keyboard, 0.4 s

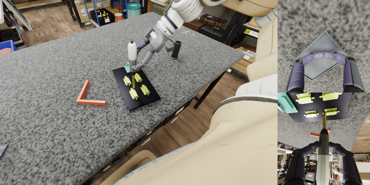R -19 280 356, -64 76 -12, 22 3 -97, 20, tips 0 -18 146, 0 18 145. L -532 459 65, -1 100 1, 60 0 80, 0, tips 0 7 129, 0 -6 130. Base. Head -37 52. Camera 460, 0 79 61, 100 0 0

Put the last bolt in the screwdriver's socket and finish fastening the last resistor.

R> x15 L> a1 r17 thumb 0 -1 -1 index 0 2 -1
